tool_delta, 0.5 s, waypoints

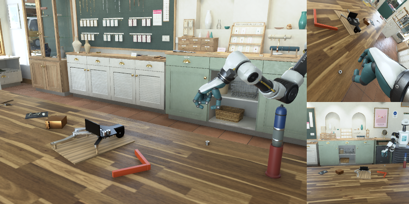R 218 327 1052, 0 100 0, -95 0 32, 15, tips 17 26 107, 17 68 108, 6 44 74, -10 41 66, -21 39 59. Base. Camera 474, 0 27 96, 100 0 0

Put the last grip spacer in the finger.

R512490651500500497501t500500500i500500500m500500500r500500500l500500500 B500500500
